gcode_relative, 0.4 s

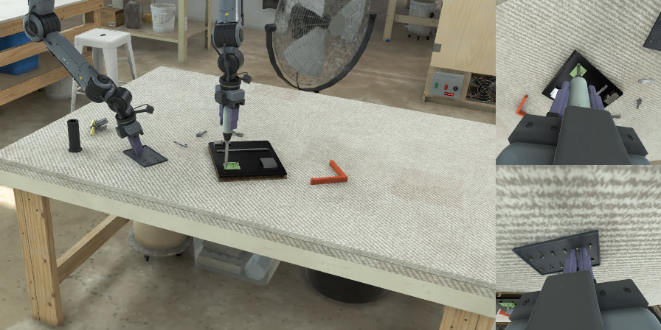R 233 -67 779, 2 29 -96, -100 6 0, 7. L 545 88 953, 1 0 -100, -100 0 -1, 35. Base. Camera 1841 -1016 1663, -65 61 -45, 66 75 6

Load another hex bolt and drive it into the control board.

T1 G91 G1 X-0.9 Y0.0 Z-2.0 A0.0 B0.0 C0.0 S0.2
T2 G91 G1 X0.9 Y0.5 Z-1.7 A0.0 B0.0 C0.0 S0.4
